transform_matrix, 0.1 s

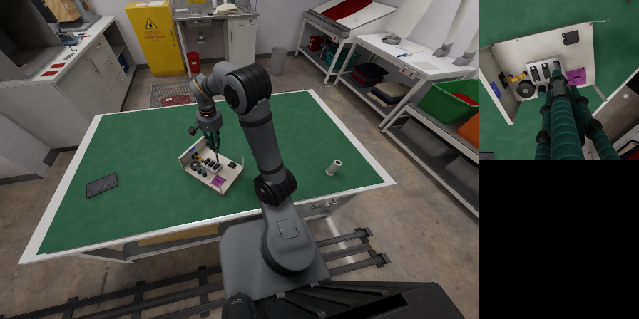R 538 155 188, -1 -1 -100, -27 -96 2, 30. Base. Camera 12 153 772, 58 -13 -80, -22 -98 0
matrix: 0.964 -0.265 -0.011 0.538 -0.265 -0.964 -0.015 0.155 -0.007 0.017 -1.000 0.188; gripper: 0.030
base: 0.000 0.000 0.000

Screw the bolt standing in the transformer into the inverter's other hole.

matrix: 0.964 -0.264 -0.011 0.538 -0.264 -0.964 -0.014 0.155 -0.007 0.017 -1.000 0.188; gripper: 0.000
